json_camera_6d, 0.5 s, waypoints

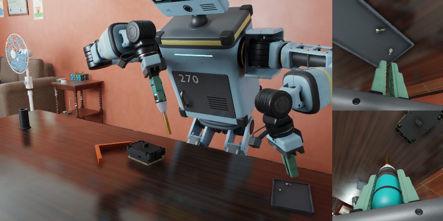R -20 -43 936, 27 96 1, -16 4 99, 35. L 346 167 832, 34 90 27, -11 -24 96, 7. Base. Camera 414, -1 -97 -25
{"right": {"position": [-0.020, -0.043, 0.936], "rotation": [-0.949, 0.272, -0.160, -0.156, 0.036, 0.987], "gripper": 0.035}, "left": {"position": [0.346, 0.167, 0.832], "rotation": [-0.932, 0.361, -0.014, -0.109, -0.244, 0.963], "gripper": 0.007}, "base": [0.000, 0.000, 0.000]}

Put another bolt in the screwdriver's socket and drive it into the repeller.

{"right": {"position": [-0.020, -0.044, 0.936], "rotation": [-0.949, 0.272, -0.160, -0.156, 0.036, 0.987], "gripper": 0.000}, "left": {"position": [0.346, 0.192, 0.838], "rotation": [-0.935, 0.354, 0.013, -0.079, -0.245, 0.966], "gripper": 0.009}, "base": [0.000, 0.000, 0.000]}
